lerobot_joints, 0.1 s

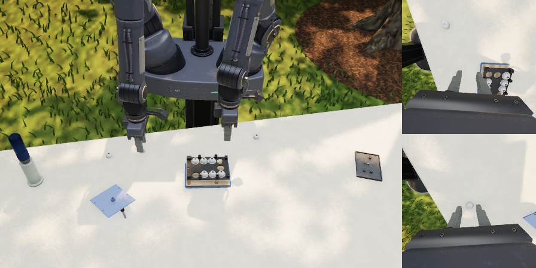R joints -25 50 -31 122 14 14 -98, 372 -184 32, -1 0 -100, 100 -4 -1, 33. L joints -37 43 -24 121 -6 25 -64, 368 100 95, 1 0 -100, 100 4 1, 34. Torso joints 528. Base. Camera 1233 56 920, -72 -3 -69, -5 100 0
{"right_j1.pos": -24.9, "right_j2.pos": 50.5, "right_j3.pos": -31.0, "right_j4.pos": 121.6, "right_j5.pos": 14.4, "right_j6.pos": 14.3, "right_j7.pos": -98.1, "right_grip.pos": 30, "left_j1.pos": -37.3, "left_j2.pos": 42.5, "left_j3.pos": -24.5, "left_j4.pos": 121.0, "left_j5.pos": -6.2, "left_j6.pos": 25.3, "left_j7.pos": -63.9, "left_grip.pos": 31, "t1.pos": 528.3, "forward.pos": 0.0, "left.pos": 0.0, "turn_left.pos": 0.0}

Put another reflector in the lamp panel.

{"right_j1.pos": -25.0, "right_j2.pos": 50.5, "right_j3.pos": -31.0, "right_j4.pos": 121.6, "right_j5.pos": 14.4, "right_j6.pos": 14.3, "right_j7.pos": -98.1, "right_grip.pos": 30, "left_j1.pos": -34.5, "left_j2.pos": 37.4, "left_j3.pos": -27.6, "left_j4.pos": 129.4, "left_j5.pos": -9.9, "left_j6.pos": 20.6, "left_j7.pos": -66.7, "left_grip.pos": 31, "t1.pos": 528.3, "forward.pos": 0.0, "left.pos": -0.1, "turn_left.pos": 0.0}
